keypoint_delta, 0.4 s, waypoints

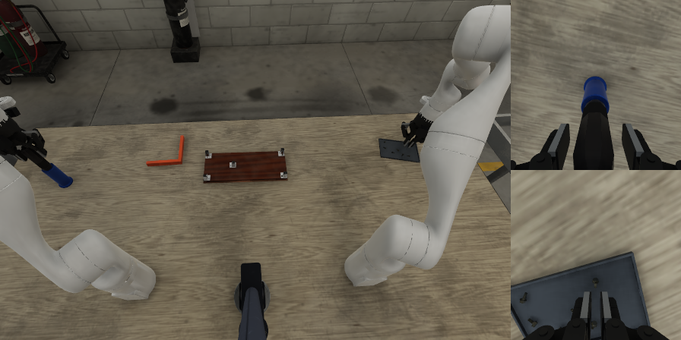R 605 768 635, -1 100 0, 89 1 -45, 8. L -702 635 477, 1 100 -1, 96 0 27, 50. Camera 813, 0 84 55, 100 0 0

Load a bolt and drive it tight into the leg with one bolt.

R500500500496500502504500498 L499516500500500500500500500
